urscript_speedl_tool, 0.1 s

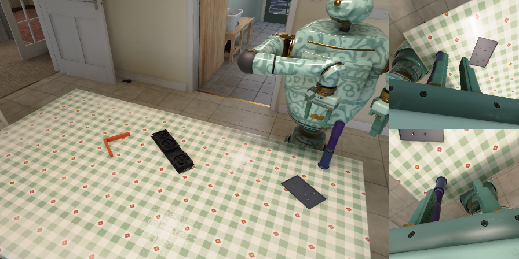R 479 573 875, -1 100 0, -70 -1 71, 64. L 623 527 734, 0 100 0, -86 0 -50, 21. Base. Camera 821, 0 58 81, 100 -1 0

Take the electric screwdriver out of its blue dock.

speedl(in_tool([-0.108, -0.116, -0.164, 0.04, -0.06, -0.55]), a=5) # right
rq_move(107) # right
speedl(in_tool([0.000, 0.000, 0.000, 0.00, 0.00, 0.00]), a=5) # left
rq_move(207) # left
set_base([0.000, 0.000, 0.00])
